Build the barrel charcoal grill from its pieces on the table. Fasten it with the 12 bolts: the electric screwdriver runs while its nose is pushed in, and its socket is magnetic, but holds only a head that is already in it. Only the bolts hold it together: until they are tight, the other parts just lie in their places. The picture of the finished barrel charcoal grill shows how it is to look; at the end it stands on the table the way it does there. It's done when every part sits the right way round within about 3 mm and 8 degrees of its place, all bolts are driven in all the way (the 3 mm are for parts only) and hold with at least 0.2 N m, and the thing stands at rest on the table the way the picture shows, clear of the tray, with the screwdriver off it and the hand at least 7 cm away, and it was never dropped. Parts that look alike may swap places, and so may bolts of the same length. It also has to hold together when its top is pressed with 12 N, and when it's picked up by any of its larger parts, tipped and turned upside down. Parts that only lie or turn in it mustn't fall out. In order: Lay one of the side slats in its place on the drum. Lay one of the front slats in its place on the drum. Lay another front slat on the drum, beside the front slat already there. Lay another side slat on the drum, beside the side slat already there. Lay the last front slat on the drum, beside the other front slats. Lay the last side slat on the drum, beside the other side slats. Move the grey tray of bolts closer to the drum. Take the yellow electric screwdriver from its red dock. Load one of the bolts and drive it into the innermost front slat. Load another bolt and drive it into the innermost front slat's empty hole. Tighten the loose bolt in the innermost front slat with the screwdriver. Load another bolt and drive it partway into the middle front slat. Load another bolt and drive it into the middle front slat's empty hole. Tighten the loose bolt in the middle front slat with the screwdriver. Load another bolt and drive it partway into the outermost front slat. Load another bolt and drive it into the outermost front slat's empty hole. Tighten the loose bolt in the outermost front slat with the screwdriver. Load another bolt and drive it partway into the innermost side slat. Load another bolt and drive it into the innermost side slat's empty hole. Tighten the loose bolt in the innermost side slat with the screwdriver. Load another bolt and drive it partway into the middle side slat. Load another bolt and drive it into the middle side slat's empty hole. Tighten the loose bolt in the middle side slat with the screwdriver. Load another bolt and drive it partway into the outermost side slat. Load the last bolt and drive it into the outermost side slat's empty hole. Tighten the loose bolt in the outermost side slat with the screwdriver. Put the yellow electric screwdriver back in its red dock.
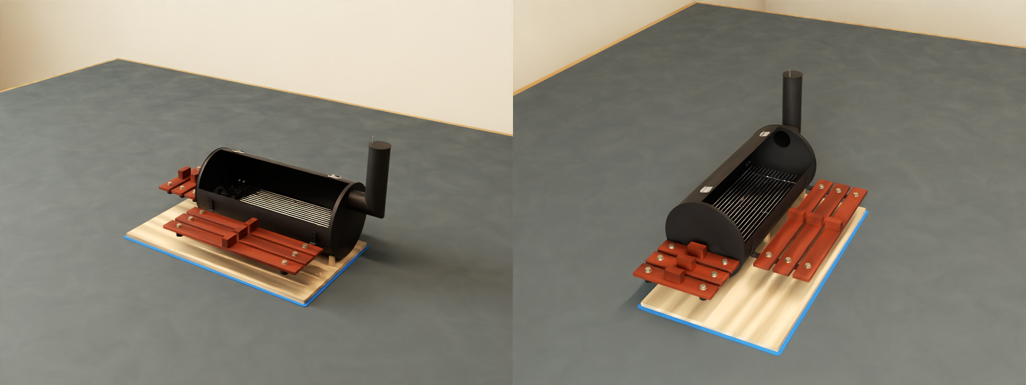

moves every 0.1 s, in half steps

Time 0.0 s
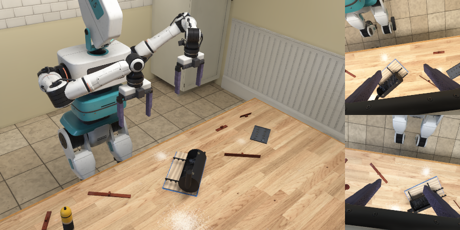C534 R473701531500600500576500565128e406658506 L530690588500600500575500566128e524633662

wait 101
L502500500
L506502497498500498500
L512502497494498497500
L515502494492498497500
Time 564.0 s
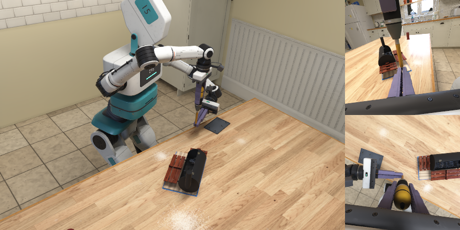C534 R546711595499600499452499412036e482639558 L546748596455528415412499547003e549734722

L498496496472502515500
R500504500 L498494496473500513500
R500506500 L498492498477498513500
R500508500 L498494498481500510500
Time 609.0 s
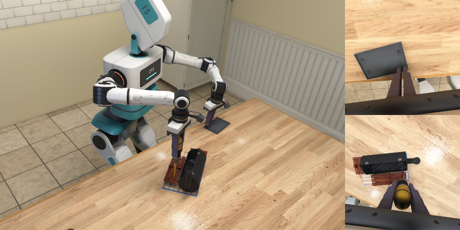C534 R518727512500600499452499412036e444662517 L569771632488599512429501429006e567708698

R506502497 L500506500
R507508495 L500510500
R506510497 L500512500
R502508500 L500510500498502500500
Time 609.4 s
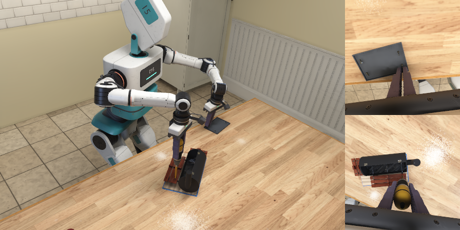C534 R519729511500600500452499412036e445663517 L569773631488598513429501429006e567709698

L500506500
hold
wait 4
R500500502 L498502500
R500502502 L498504498
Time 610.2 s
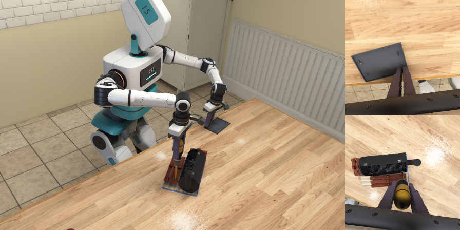C534 R519730511500600499452499412036e445663517 L568774631488599512429500430006e567709699

R500502500 L500506498
L500506500
hold
L502502500
hold
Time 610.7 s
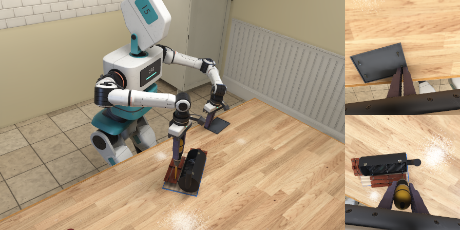C534 R519730511500600500452499412036e445663517 L568775631488599512429500430006e567709698

L502502502
L504502503
L505502505
hold
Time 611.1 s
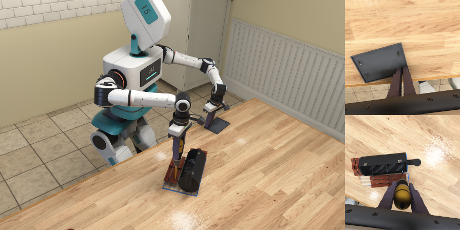C534 R519730511500600500452499412036e445663517 L569775632488599512429500430006e567709699

L502502504
L500502500
L500502500
L500504500
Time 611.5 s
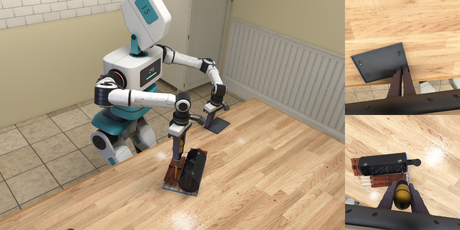C534 R519730511500600499452499412036e445663517 L569775632488599512429500430006e567710699

L500504500
hold
hold
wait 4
R500498500
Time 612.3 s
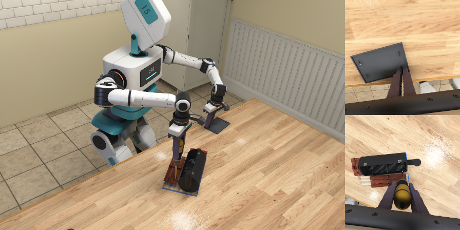C534 R519730511500600499452499412036e445663517 L569775632488599512429500430006e566710699

R500496502
R500496500
R502496498
R502498498
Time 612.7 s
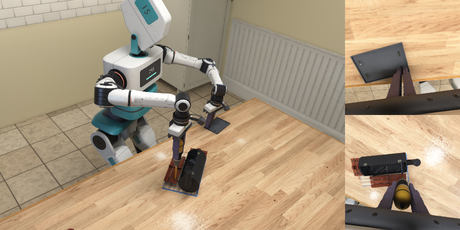C534 R519730511500600500452499412036e445663517 L569775632488599512429500430005e566710699

R500502500
R500500500
hold
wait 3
R502498500 L500504500500500500494
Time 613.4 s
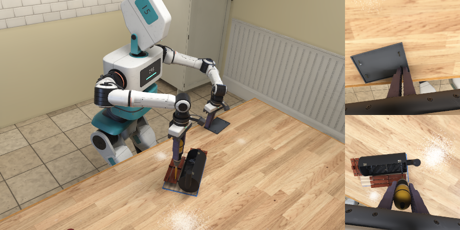C534 R519731511500600499452499412036e445663517 L569775632488599512429500430006e566710699

R504498500
R504500502
R504500502
R502502502
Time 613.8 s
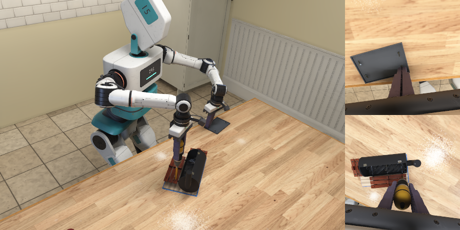C534 R520731511500600499452499412036e446663517 L569775632488599512429500430002e566710699

R500504500
R500504500
hold
hold
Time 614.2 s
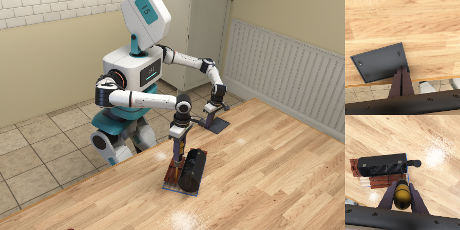C534 R520732511500600499452499412036e446664517 L569775632488599512429500430002e566710699

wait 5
R500500500
hold
hold
R502502500
hold
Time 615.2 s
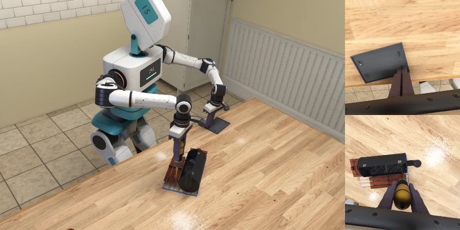C534 R520732511500600499452499412036e446664517 L569775632488599512429500430002e566710699

hold
hold
R500502500
R498502502
R496504502
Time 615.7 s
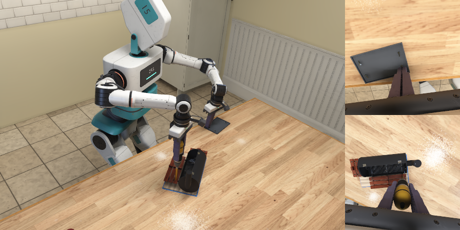C534 R520732511500600499452499412036e446664517 L569775632488599512429500430002e566710699

R496502500
hold
R500502498
R502504498
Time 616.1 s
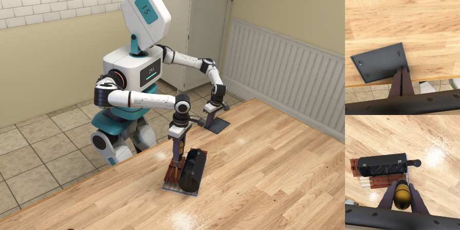C534 R520732511501600499452500412036e445664516 L569775632488599512429500430002e566710699

R506504497
R508502499
hold
R506502499
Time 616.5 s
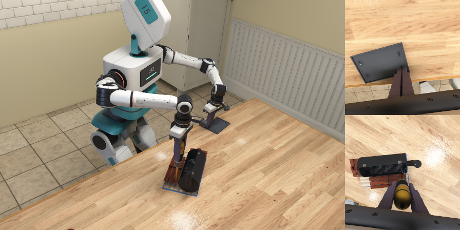C534 R520732511499600499452499412036e447664517 L569775632488599512429500430002e566710699

R504504500
hold
R502502502
R498502502
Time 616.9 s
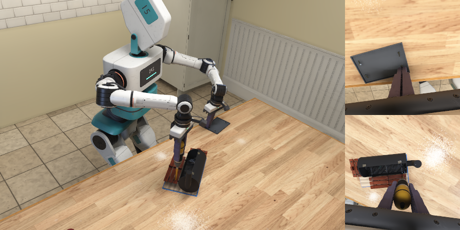C534 R520732511499600499452499412036e447664517 L569775632488599512429500430002e566710699

R496502502
hold
R498502500
hold
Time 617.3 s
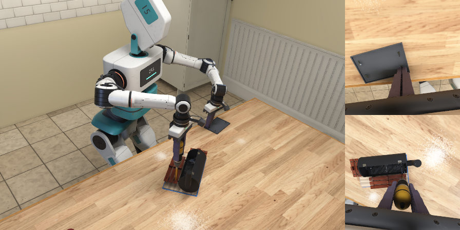C534 R520732511500600499452499412036e445664516 L569775632488599512429500430002e566710699

R502502498
hold
hold
R502502500
hold
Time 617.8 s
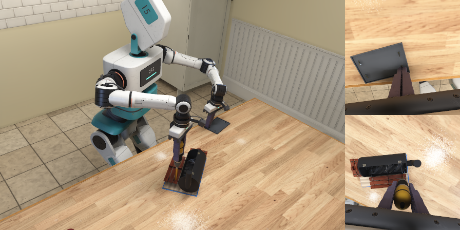C534 R520732511500600500452500412036e446664517 L569775632488599512429500430002e566710699

hold
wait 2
R502504500
R502506500
R504508500
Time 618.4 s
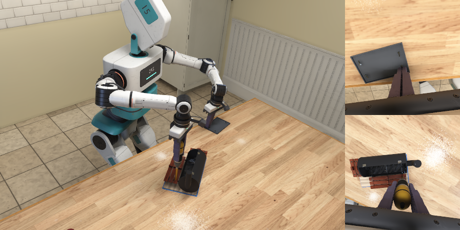C534 R520732511499600499452499412036e446664517 L569775632488599512429500430002e566710699

R504508500
R502508500
hold
R502506500
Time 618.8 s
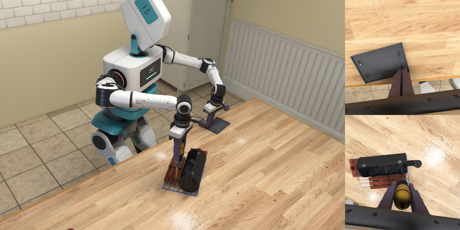C534 R520733511499600499452499412036e447664517 L569775632488599512429500430002e566710699

hold
hold
hold
R502506500
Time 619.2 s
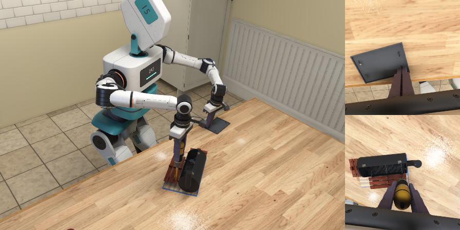C534 R520733511499600499452499412036e447664517 L569775632488599512429500430002e566710699

hold
hold
hold
hold
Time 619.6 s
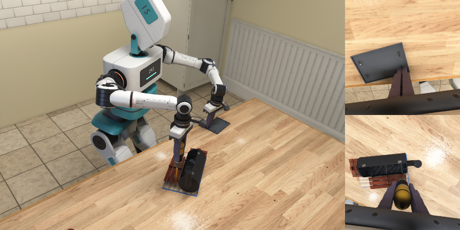C534 R520733511499600499452499412036e447664517 L569775632488599512429500430002e566710699

hold
hold
R502502500
R500496500
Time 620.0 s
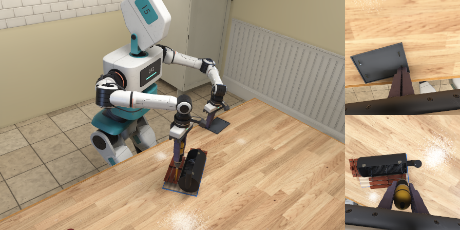C534 R520733511499600499452499412036e447664517 L569775632488599512429500430002e566710699

R500496500
R502498500
hold
hold
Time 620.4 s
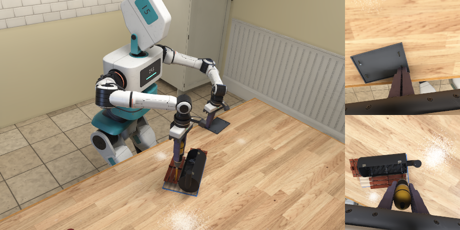C534 R520732511499600499452499412036e446664517 L569775632488599512429500430002e566710699

hold
hold
R500502502
R500506502
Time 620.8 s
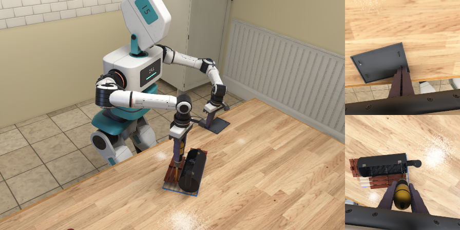C534 R520732511499600499452499412036e446664517 L569775632488599512429500430002e566710699

R502510500
R502512500
hold
R500508500
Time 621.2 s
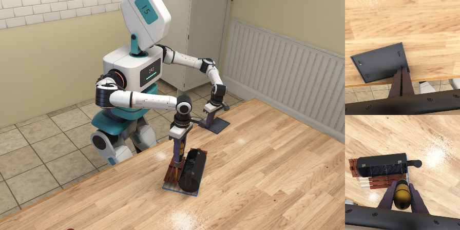C534 R520733511499600499452499412036e446664517 L569775632488599512429500430002e566710699

R500508500
hold
R502508500
hold
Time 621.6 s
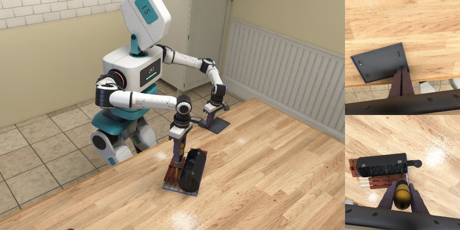C534 R520733511499600499452499412036e446664516 L569775632488599512429500430002e566710699

hold
hold
hold
hold
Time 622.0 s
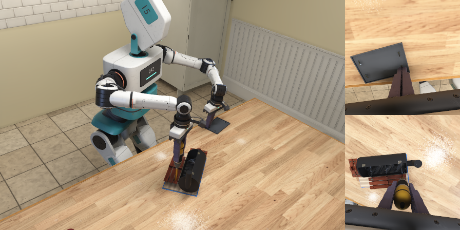C534 R520733511499600499452499412036e446664516 L569775632488599512429500430002e566710699

hold
R500508500
hold
hold
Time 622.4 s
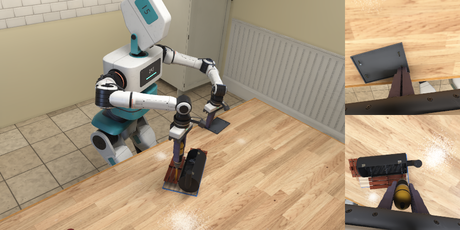C534 R520733511499600499452499412036e446665516 L569775632488599512429500430002e566710699

hold
R500508498
hold
hold
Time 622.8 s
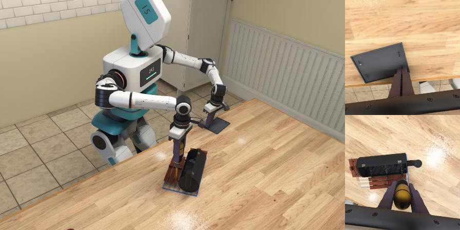C534 R520734511500600499452499412036e446665516 L569775632488599512429500430002e566710699

R502508500
hold
R500508500
hold
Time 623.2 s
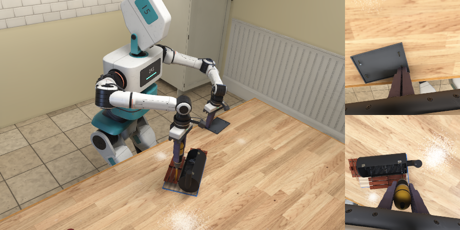C534 R520734511500600499452499412036e446665516 L569775632488599512429500430002e566710699

hold
hold
hold
R500506500502502500500
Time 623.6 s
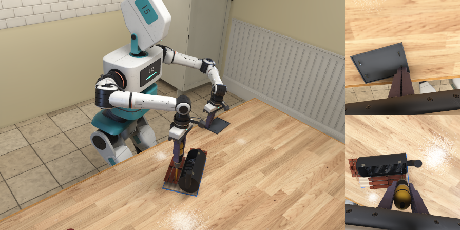C534 R520734511500600499452499412036e446665516 L569775632488599512429500430002e566710699

R502502500
R502498500
hold
hold
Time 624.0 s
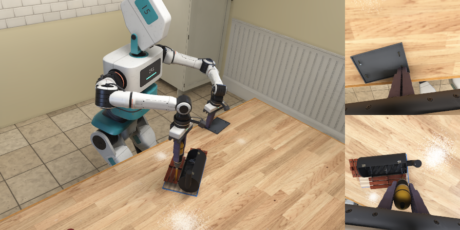C534 R520733511499600499452499413036e446665516 L569775632488599512429500430002e566710699

R500502500
hold
hold
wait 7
R500494502
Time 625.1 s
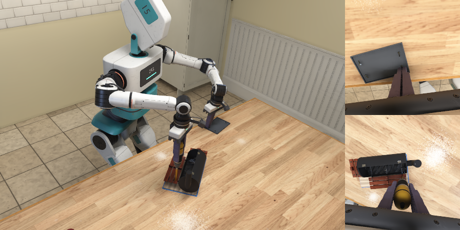C534 R520733511500600499452499413036e446665516 L569775632488599512429500430002e566710699

R498480502
R491458513
R480440535e481472506
R468438552
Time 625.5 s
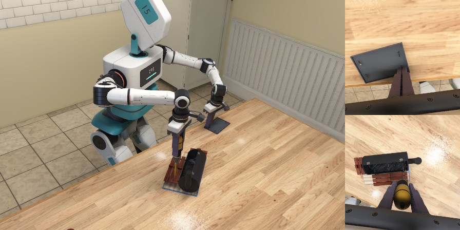C534 R519727513500600500451500413036e443662517 L569775632488599512429500430002e566710699

R461444563
R465458575
R478478585
R502496586
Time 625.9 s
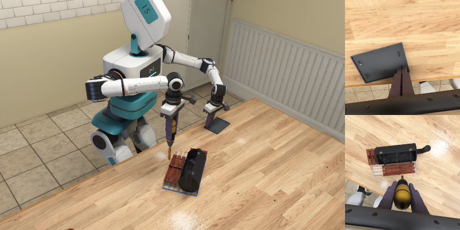C534 R511717530500600499451500413036e438658518 L569775632488599512429500430002e566709699

R539506574e551474520
R562518561
R566532550
R559540537
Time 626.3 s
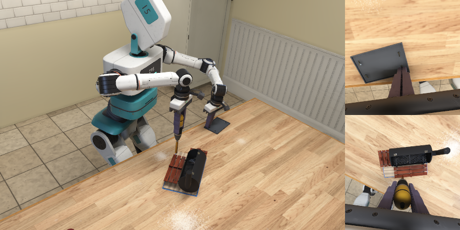C534 R522721544499600500451499413036e451654522 L569775632488599512429500430002e566710699

R547540523
R532534512
R517528504
R508520501
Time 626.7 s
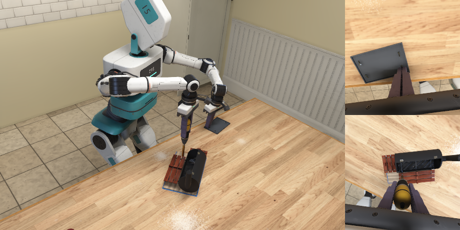C534 R529729548500600500451500413036e459656524 L569775632488599512429500430002e566710699

R502510502
hold
hold
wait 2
R502496500
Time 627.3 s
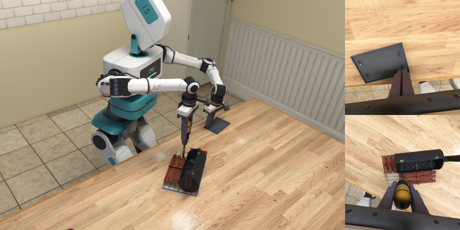C534 R529731548500600500451500413036e459656524 L569775632488599512429500430002e566710699

R504496498
R504498500
hold
hold
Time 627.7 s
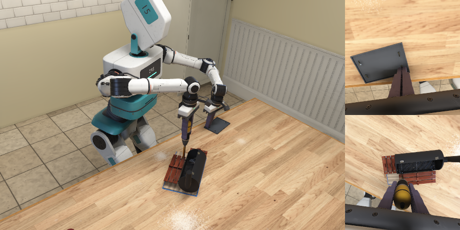C534 R530731548500600500451500413036e459657524 L569775632488599512429500430002e566710699

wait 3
R500504498
R502508498
R502508500
R502506502
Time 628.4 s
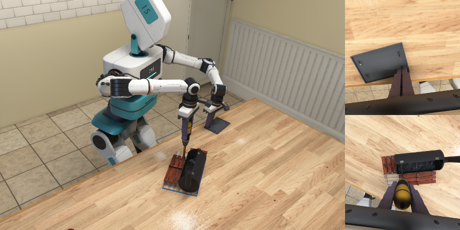C534 R530732547500600500451500413036e460657524 L569775632488599512429500430002e566710699

R500508502
R500510502
hold
R500508500
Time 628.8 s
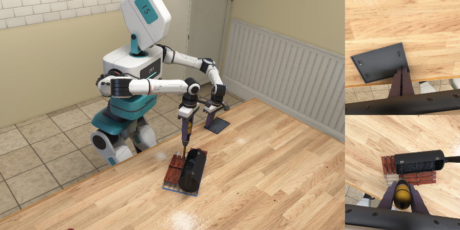C534 R530732548500600499451499413036e460657524 L569775632488599512429500430002e566710699

hold
R500508502
hold
R500506504
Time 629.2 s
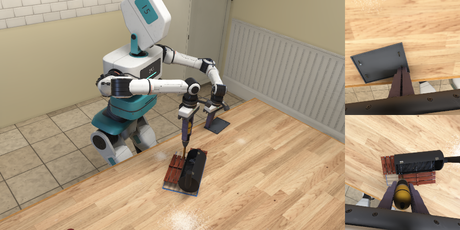C534 R530732547500600498452498413036e460657524 L569775632488599512429500430002e566710699

Re498498500
R498506502
R498504504
R500502502
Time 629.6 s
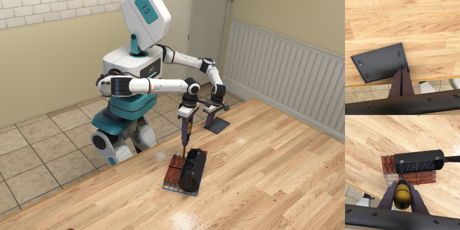C534 R530732548499600499452499413036e460656524 L569775632488599512429500430002e566710699

hold
R502500502
R502500502
hold
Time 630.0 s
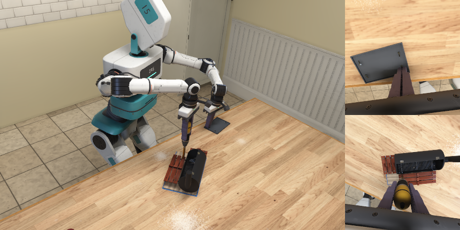C534 R530732548499600499452499413036e460656524 L569775632488599512429500430002e566710699

hold
hold
R500504502
R500506502
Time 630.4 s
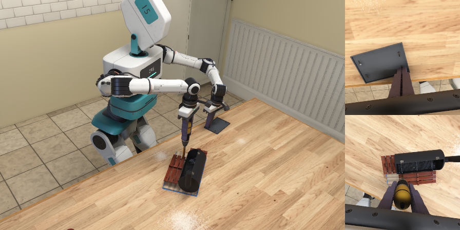C534 R530732548499600499452499413036e460656524 L569775632488599512429500430002e566710699

R500508500
R500510500
hold
hold
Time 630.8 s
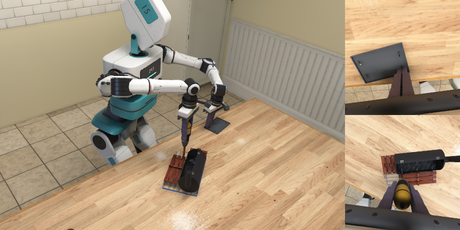C534 R530733548500600499452499413036e460657524 L569775632488599512429500430002e566710699

hold
R502508502
hold
hold
